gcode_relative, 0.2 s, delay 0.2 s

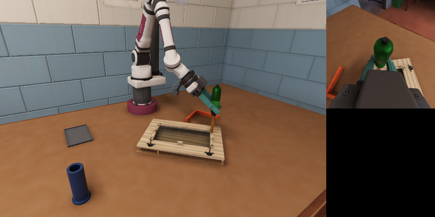R 441 110 150, 56 50 -66, 59 -80 -12, 31. Camera 873 -397 426, -78 48 -40, 52 86 2

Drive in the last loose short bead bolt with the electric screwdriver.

G91 G1 X3.0 Y-3.7 Z-0.4 A1.8 B1.5 C0.1 S0.0
